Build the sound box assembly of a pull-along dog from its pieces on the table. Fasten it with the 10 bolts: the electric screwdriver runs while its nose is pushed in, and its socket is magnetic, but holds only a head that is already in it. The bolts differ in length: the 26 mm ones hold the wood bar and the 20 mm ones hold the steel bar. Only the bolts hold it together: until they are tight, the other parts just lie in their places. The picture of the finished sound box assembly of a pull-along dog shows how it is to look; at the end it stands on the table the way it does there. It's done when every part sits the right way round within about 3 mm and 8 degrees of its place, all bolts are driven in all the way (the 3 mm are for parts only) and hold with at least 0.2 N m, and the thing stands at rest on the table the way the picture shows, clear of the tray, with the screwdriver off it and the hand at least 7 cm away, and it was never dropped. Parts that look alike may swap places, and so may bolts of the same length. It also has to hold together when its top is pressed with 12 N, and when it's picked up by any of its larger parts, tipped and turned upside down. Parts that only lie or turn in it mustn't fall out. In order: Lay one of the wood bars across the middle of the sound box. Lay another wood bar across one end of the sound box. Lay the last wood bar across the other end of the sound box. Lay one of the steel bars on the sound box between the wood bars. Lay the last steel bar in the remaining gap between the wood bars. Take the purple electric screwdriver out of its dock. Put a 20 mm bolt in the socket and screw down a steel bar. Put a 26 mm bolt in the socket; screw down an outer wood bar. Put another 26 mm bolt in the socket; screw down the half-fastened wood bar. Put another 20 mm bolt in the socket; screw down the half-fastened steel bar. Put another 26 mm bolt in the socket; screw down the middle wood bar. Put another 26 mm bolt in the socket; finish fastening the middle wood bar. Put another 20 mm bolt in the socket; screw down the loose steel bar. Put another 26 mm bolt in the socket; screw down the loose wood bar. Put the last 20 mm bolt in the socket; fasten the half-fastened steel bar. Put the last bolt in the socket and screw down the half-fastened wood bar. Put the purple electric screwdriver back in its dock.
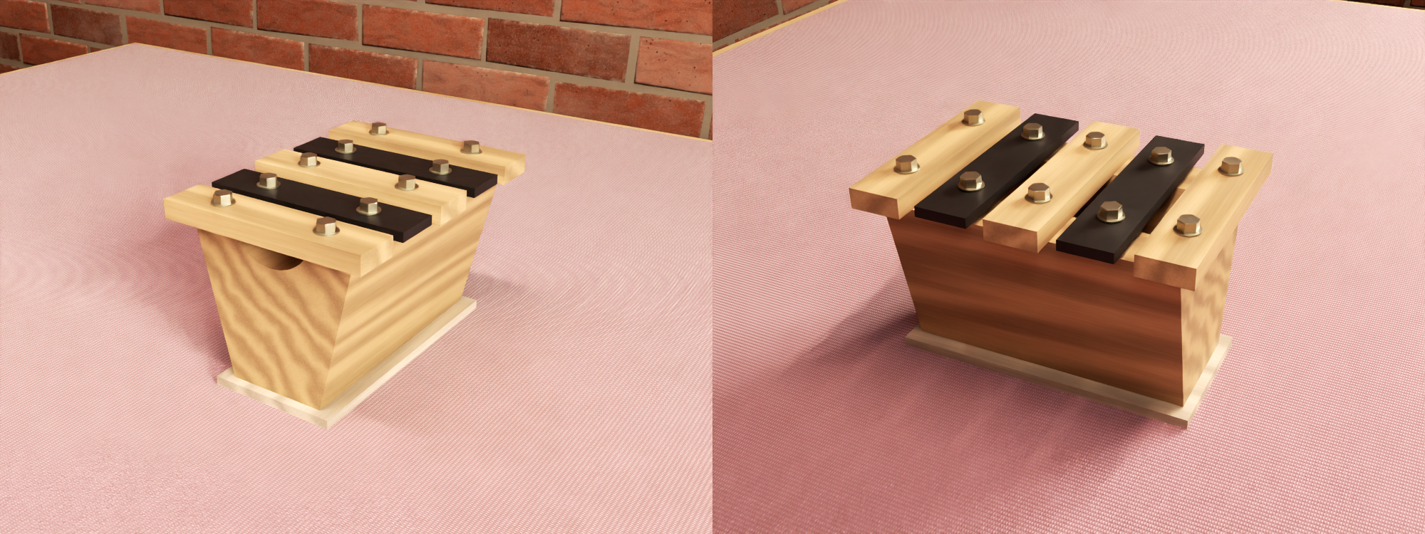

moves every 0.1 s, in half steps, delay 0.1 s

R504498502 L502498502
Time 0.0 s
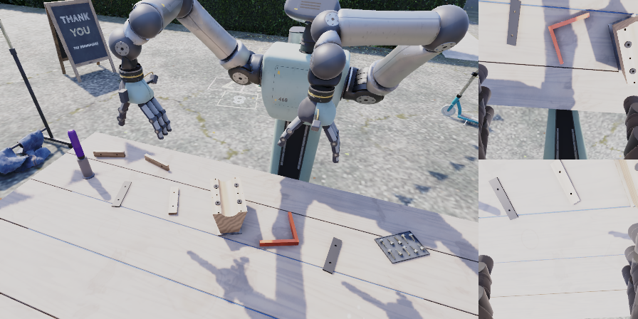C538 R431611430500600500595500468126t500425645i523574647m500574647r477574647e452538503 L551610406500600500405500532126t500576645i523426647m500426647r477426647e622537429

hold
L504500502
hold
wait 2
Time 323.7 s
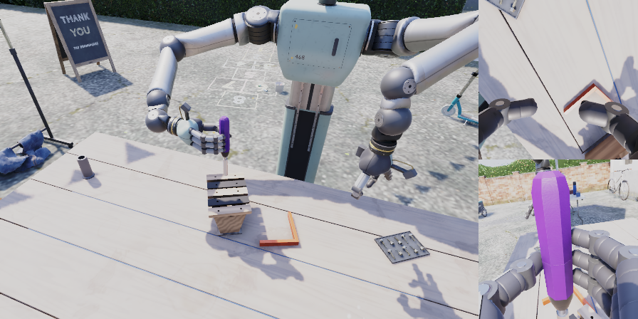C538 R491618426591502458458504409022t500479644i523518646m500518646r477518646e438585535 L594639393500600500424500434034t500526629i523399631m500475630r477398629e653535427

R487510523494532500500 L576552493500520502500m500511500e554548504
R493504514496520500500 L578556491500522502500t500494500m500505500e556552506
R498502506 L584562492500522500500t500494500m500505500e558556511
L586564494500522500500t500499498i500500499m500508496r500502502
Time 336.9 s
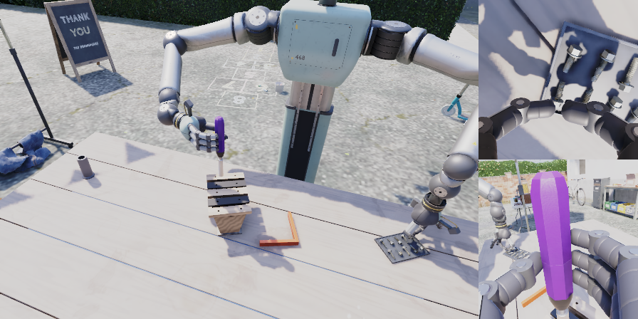C538 R487621430578500437437500422022t500479645i523518646m500518646r477518646e437584549 L657696401503600502411504455005t500512629i523398630m500490631r477398629e691573442

L506512494
L504512500
L502510502
L500508500
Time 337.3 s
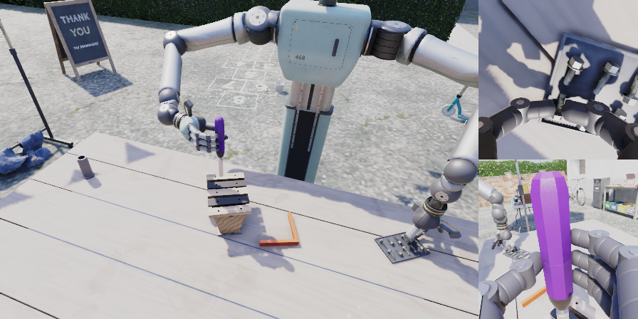C538 R487621430578500437437500422022t500479645i523518646m500518646r477518646e437584549 L658699400503600502410504456005t500512629i523398630m500490631r477398629e690574441

L500506500
L500502502
L500500502
Lt500497500m500502500
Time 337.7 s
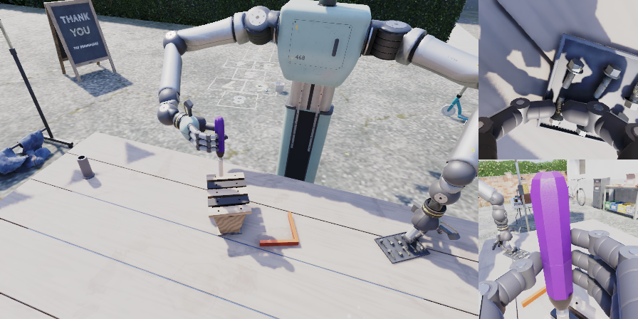C538 R487621430578500437437500422022t500479645i523518646m500518646r477518646e437584549 L658700400503600502410504456005t500512629i523398630m500490630r477398629e689575440

Lt500495500m500505500
Lt500495500
Lt500496500m500504500
Lt500496497i500501501m500508495r500501501
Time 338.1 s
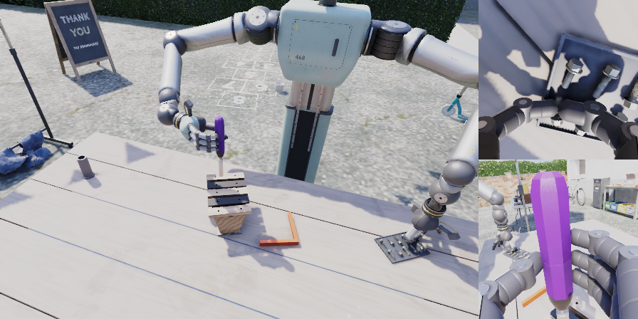C538 R487621430578500437437500422022t500479645i523518646m500518646r477518646e437584549 L658700400503600502410503456000t500509630i523398630m500492631r477398629e689575440

Lt500489491i500506505m500519486r500503503
Lt500483485m500527476r500505504
Lt500482485i500506505m500528475r500506505
Lt500481485i500506505m500529475r500506505
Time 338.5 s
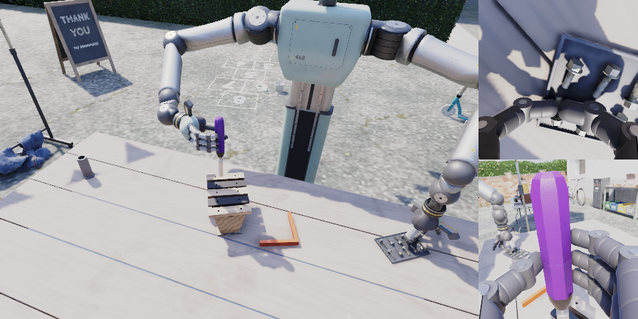C538 R487621430578500437437500422022t500479645i523518646m500518646r477518646e437584549 L658700400503600502410504456000t500509629i523403634m500492631r477401632e689575440

Li500507505r500506505
Li500507505r500507505
L502496504r500507504
L502490504i500505503r500507504
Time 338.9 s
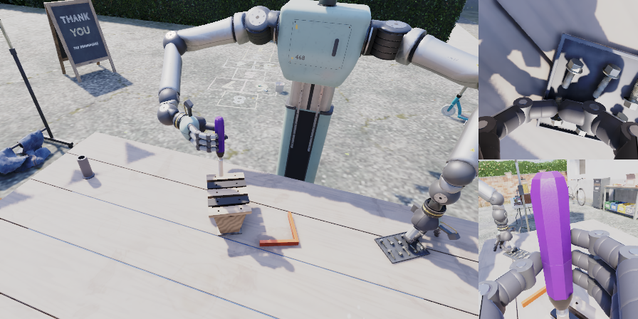C538 R487621430578500437437500422022t500479645i523518646m500518646r477518646e437584549 L658700400503600502410504456000t500509630i523410639m500492631r477409638e689575440

L502480502r500507504
L502474502t500481484r500507504
L502470502i500503502r500507504
L500470502i500503502m500528476r500507503
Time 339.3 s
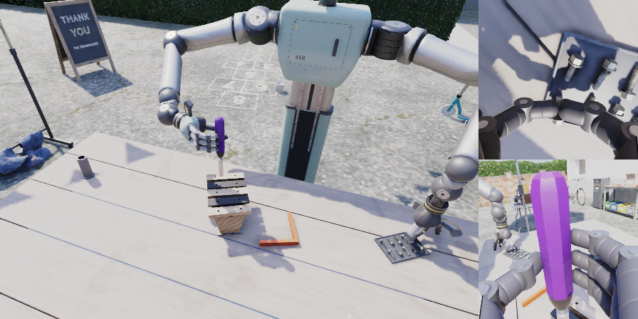C538 R487621430578500437437500422022t500479645i523518646m500518646r477518646e437584549 L658696400503600502410503456000t500509630i523414642m500493631r477417642e691574441

L500474502i500502501
L498480500
L500490500
Li500501500
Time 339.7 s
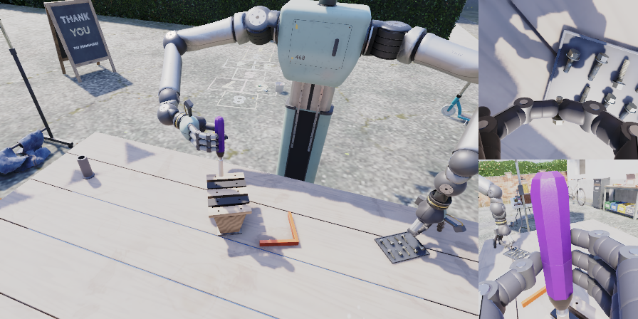C538 R487621430578500437437500422022t500479645i523518646m500518646r477518646e437584549 L658691400503600502410503456000t500509630i523417643m500493631r477423645e692571443

Lt500481483
L502498502i500502501
Li500503501
hold
L500498502i500503501
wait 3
Lm500528477
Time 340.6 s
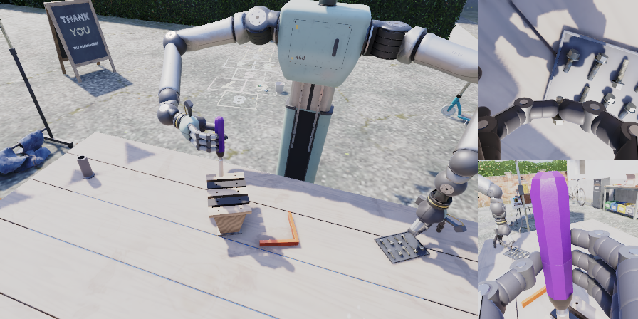C538 R487621430578500437437500422022t500479645i523518646m500518646r477518646e437584549 L658691400503600502410504456000t500509630i523422645m500493631r477423645e692571443

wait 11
Lt500480482
Ri500483494
hold
hold
Ri500483493
hold
Lm500528478
hold
hold
hold
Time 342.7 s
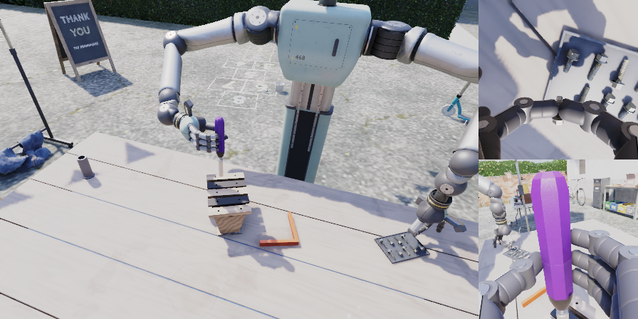C538 R487621430578500437437500422022t500479645i523518646m500518646r477518646e437584549 L658691400503600502410504456000t500509630i523422645m500493631r477423645e692571443

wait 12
Lt500480481
hold
hold
hold
hold
hold
R508496500 L494494502498498502500
R522496495 L484486503496490510500
R542494490 L466476504491480520500
R561492485 L448468506489470528500m500527479
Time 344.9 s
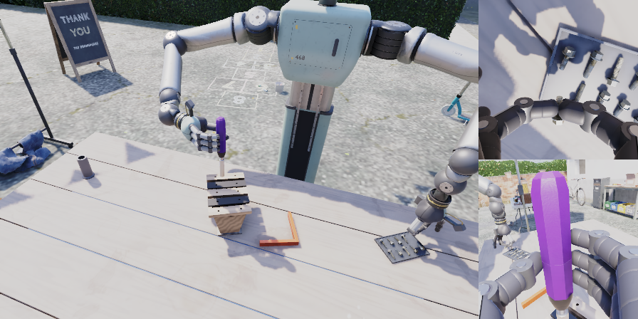C538 R489621429578500437437500422022t500479645i523518646m500518646r477518646e437585549 L656690400500600501412500453000t500509630i523422645m500493631r477423645e694571444

R573492481 L434462509489464534500
R583492480e506516466 L426460509490462540500
R587492478 L426462507492462544500
R591492476500502502500 L424464505494460546500
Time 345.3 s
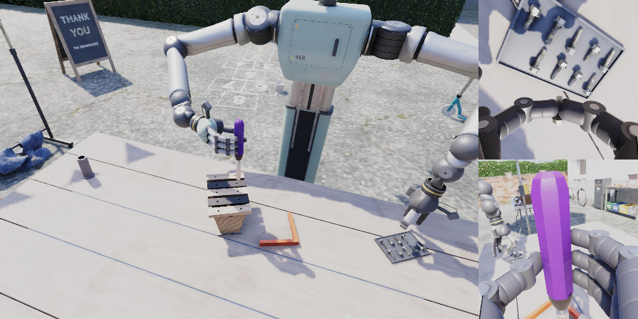C538 R504620425578500437437500422022t500479645i523518646m500518646r477518646e438588544 L642683401478597490429477434000t500509630i523422645m500493631r477423645e702570453

R591492474 L426470505496462548500
R591488476 L430478505498464550500
R589490478 L432486507502464550500
R591492478e521528443 L425490511506466552500
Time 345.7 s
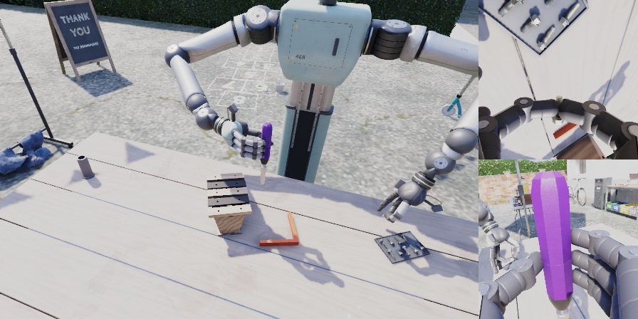C538 R524619419577501437437499423022t500479645i523518646m500518646r477518646e441594534 L625676401451584477463456419000t500509630i523422645m500492631r477423645e707571460

R591492476 L421492511508470552500
R589492472 L424492507508472552500e481528477
R587492474 L426490505510474554500
R587496482 L426488507512478555500
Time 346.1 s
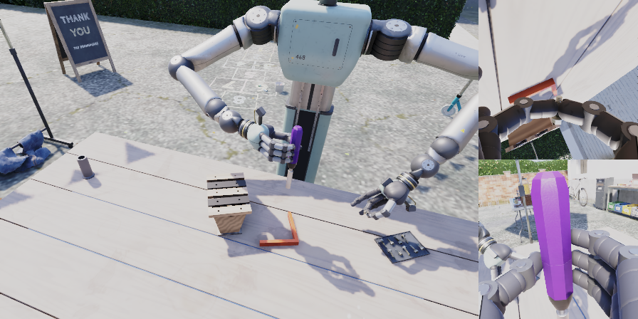C538 R544617413577501437437499423022t500479645i523518646m500518646r477518646e446601522 L608674402429562467501454411000t500509630i523422645m500492631r477423645e705576459

R585496486502500502500 L424486509514480555500m500528478
R581494484e541520444 L420482508515482557500
R569496483 L419480510516486555500
R555504486 L422480509516490555500m500529476
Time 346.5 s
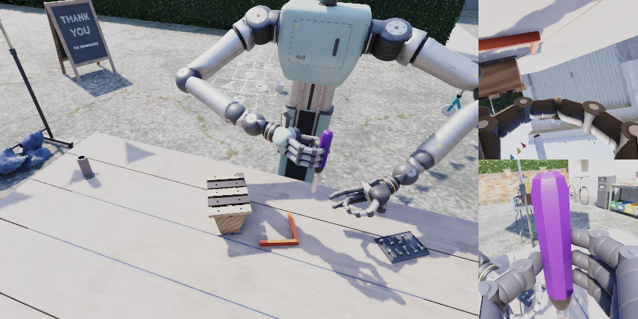C538 R563617408577502437437500423022t500479645i523518646m500518646r477518646e455607510 L591670403415534460531471410000t500508629i523422645m500492632r477423645e698587453

R536508490 L430482507514492551500t500484489m500528475
R520508495 L442486507512494541500
R508506500 L460490504509498528500
R502504504 L478494503503498516500t500484488
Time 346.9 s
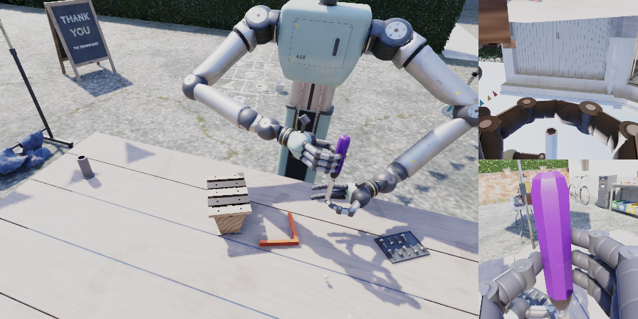C538 R572619405577502437437500423021t500479645i523518646m500518646r477518646e461611504 L576666404410506457543496410000t500505627i523422645m500495630r477423645e687603450

L490496502500498508500
L496498502
Rt500531484 L498498502500500500500
hold
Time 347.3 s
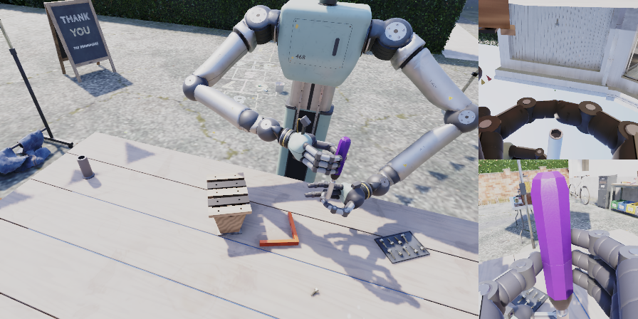C538 R572620405577502437437500423021t500479645i523518646m500518646r477518646e462611504 L573665404410500456544501410000t500505627i523422645m500495630r477423645e684607451

hold
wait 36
R492496506 L502498504
R478492509e484486509 L510498506
R457486516 L518498511502500496500t500486491i500499500m500526480r500498500
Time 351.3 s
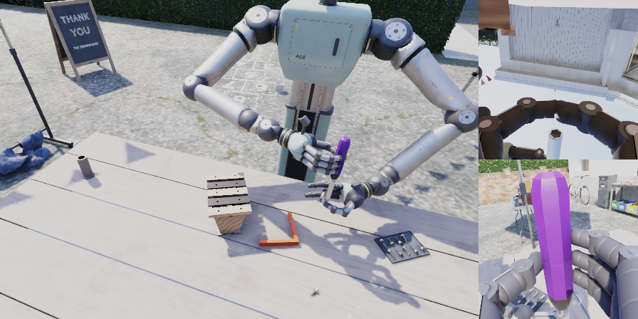C538 R572620405577502437437500423021t500479645i523518646m500518646r477518646e461611504 L573665404410500456544501410000t500505627i523422645m500495630r477423645e684607451

R435478525 L523498515506500492500t500503507i500491495m500506502r500491496
R416472532 L525498517511500484500t500536519i500486492m500465518r500482490
R408470532e447458556 L519496515517500477500t500552517i500486492m500448514r500482488
R406472532 L514492511521500469500t500547510i500487491m500447508r500485489e534434496
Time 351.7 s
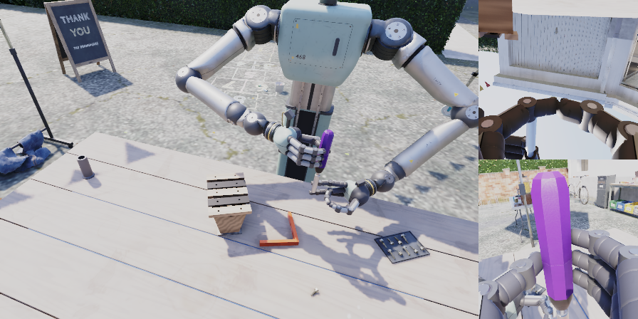C538 R559616409577502437437500423021t500479645i523518646m500518646r477518646e453606513 L578665406411508456544502410004t500512635i523415641m500491639r477414641e689602452

R406474534 L508492510526500465500t500535501i500489491r500490492
R402474536 L506490508526498461500i500491493
R402474536 L504494510526498459500m500495499
R402470536 L504492510528498461500
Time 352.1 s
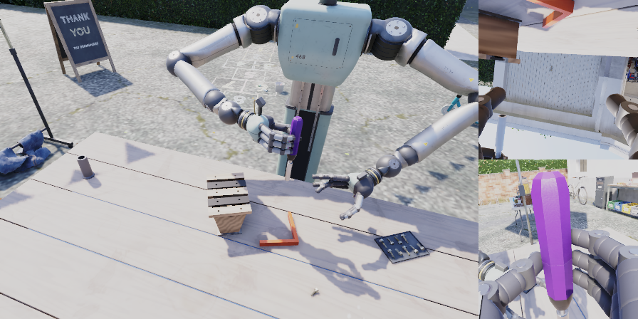C538 R538611416577502437437500423021t500479645i523518646m500518646r477518646e443595527 L581665408417537459547507412104t500561646i523400631m500439647r477398630e696588452

R406470536 L504492510528496461500
R406470534r500481492 L504494510526496459500
R404470536 L504494510526496459500
R402470536 L504494508526496461500
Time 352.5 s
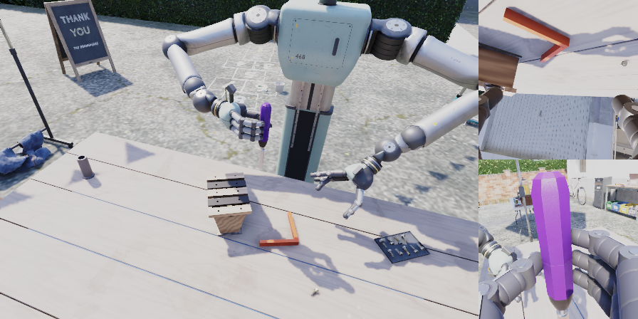C538 R517604424577502437437500423021t500479644i523518646m500518646r477518646e437585543 L582664410433567467551509415109t500564645i523397629m500438647r477398629e696580448

R400470534 L502494506526494459500e431466433
R411474530 L502496508526494457500
R425480525 L502496506526494457500
R445486520 L504498508524492457500
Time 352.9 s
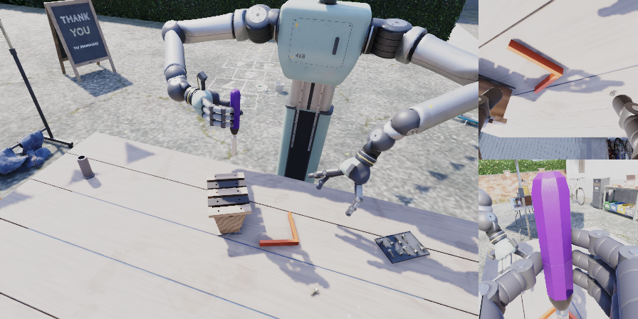C538 R496599431577502437437500423021t500479644i523518646m500518646r477518646e436575554 L583664412457588479557509419109t500564645i523397629m500438647r477398629e684573436

R469490513 L504500508524492459500
R488492507 L502500508522494461500
R498494504 L502500506517494467500
L502500506515496475500e425482477
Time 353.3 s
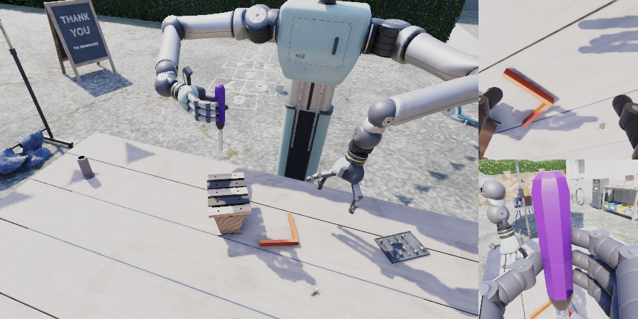C538 R487597434577502437437500422021t500479644i523518646m500518646r477518646e436572558 L584664413486599493563503423109t500564645i523397629m500438647r477398629e663568425

L502498506509498484500
L500496506504498492500e470486493
hold
hold
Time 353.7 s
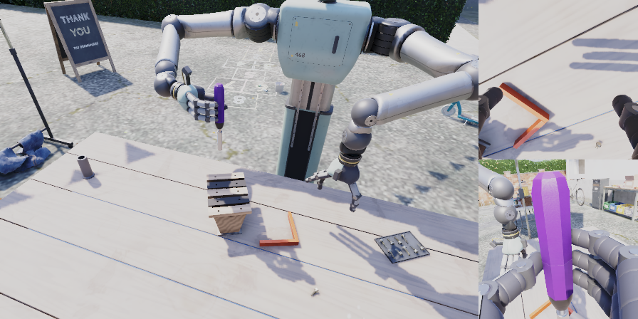C538 R487597434577502437437500423021t500479644i523518646m500518646r477518646e436571558 L585664414500600500566500424109t500564645i523397629m500438647r477398629e652565422

hold
hold
hold
hold
hold
Rr500482493
hold
hold
hold
hold
hold
hold
hold
hold
hold
hold
hold
hold
hold
hold
hold
hold
hold
Rt500531485
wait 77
B502500500
B510498500
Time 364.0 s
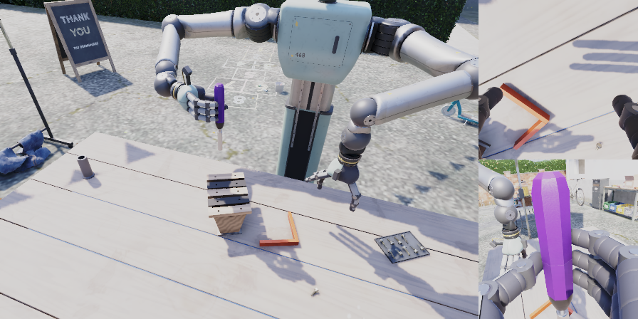C538 R487597434577502437437500423021t500479645i523518646m500518646r477518646e436571558 L584663414500600500566500425109t500564645i523397629m500438647r477398629e652564421

L502500500 B523497500
B534495500
B542494500
B547493500
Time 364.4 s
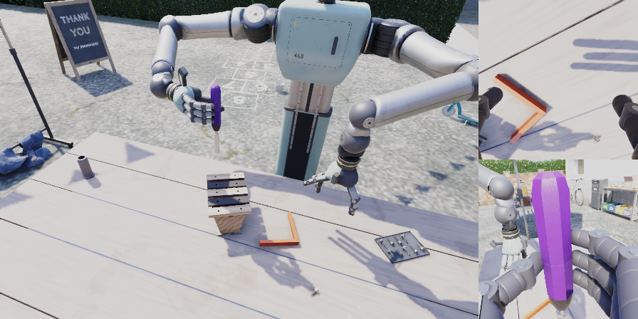C538 R484596427577502437437499423021t500479645i523518646m500518646r477518646e432572550 L581663407500600500566500425109t500564645i523397629m500438647r477398629e648564414

B547493500
B542494500
B534495500
R508492510 B525497500
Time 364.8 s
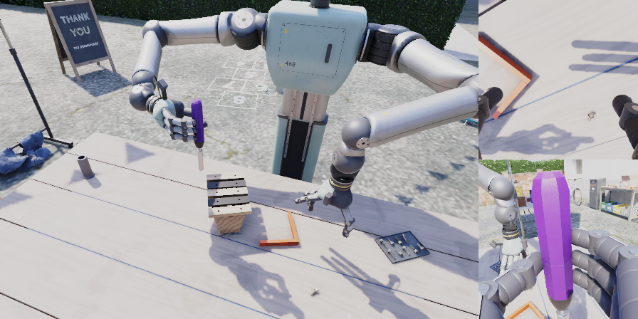C538 R473597407577502437437500423021t500479645i523518646m500518646r477518646e423571532 L571664388500600501566500425109t500564645i523397629m500438647r477398629e639564396

B513498500
hold
hold
hold
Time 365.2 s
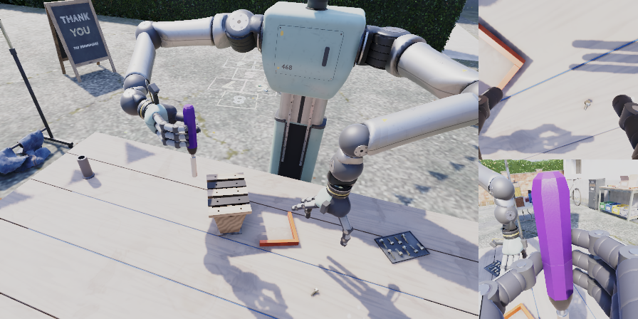C538 R471597402578502437437500422021t500479645i523518646m500518646r477518646e420571527 L568664382500600501566500425109t500564645i523397629m500438647r477398629e636564390

hold
hold
hold
hold
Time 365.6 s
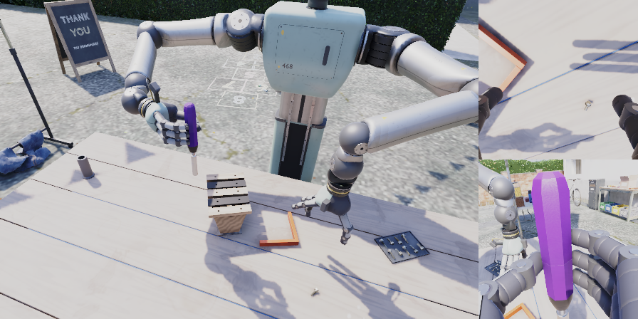C538 R471597402577502437437500423021t500479645i523518646m500518646r477518646e420571526 L568664383500600500566500424109t500564645i523397629m500438647r477398629e636564390

hold
hold
hold
hold
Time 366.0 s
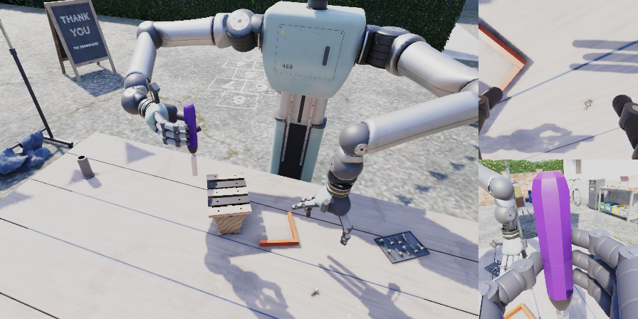C538 R471597402577502437437500423021t500479645i523518646m500518646r477518646e420571526 L568663383500600500566500425109t500564645i523397629m500438647r477398629e636564390

hold
hold
hold
hold
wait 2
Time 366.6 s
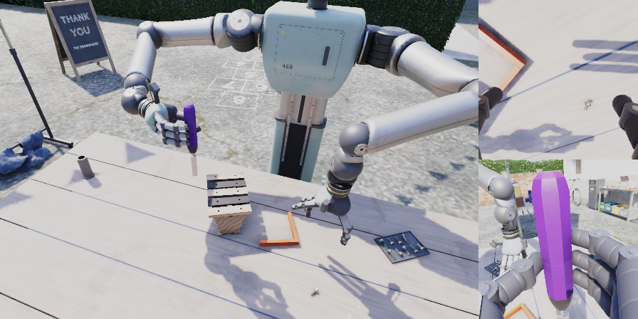C538 R471597402577502437437500423021t500479645i523518646m500518646r477518646e420571526 L568664382500600500566500425109t500564645i523397629m500438647r477398629e636564390

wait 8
L502500500t500498500m500502500
L500504496t500494500m500506500
L498508490t500491500m500509500
L497512482t500490500m500511500
L495514476t500492500m500511500
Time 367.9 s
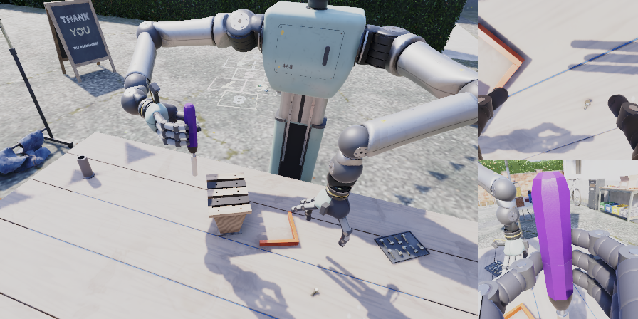C538 R471597402577502437437500423021t500479645i523518646m500518646r477518646e420571526 L567665381500600500566500424096t500558645i523397629m500444647r477398629e635565390

L493516470t500494500m500511499
L493518468t500494500m500511494
L493518470t500493500m500511490
L495518468t500492497m500511486
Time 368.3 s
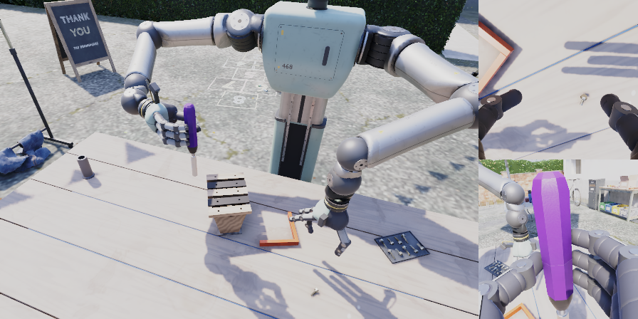C538 R471597402577502437437500423021t500479645i523518646m500518646r477518646e420571526 L566669374500600501566500425074t500551645i523397629m500459643r477398629e631567389

L495518470t500491494m500510490
L495518468t500491491m500510494
L495520468t500491489m500510498
L495520468t500491488m500510499
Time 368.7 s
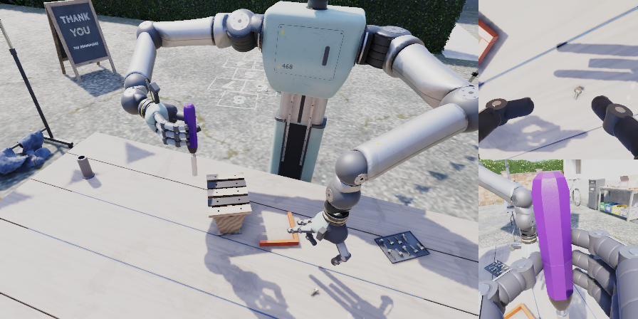C538 R471597402577502437437500423021t500479645i523518646m500518646r477518646e420571526 L564673366500600501566500425050t500540639i523397629m500472631r477398629e627569389

L493518468t500491492m500510500
L491518468t500493496m500511500
L493520470t500494499m500505500
L493520470t500494501m500505500
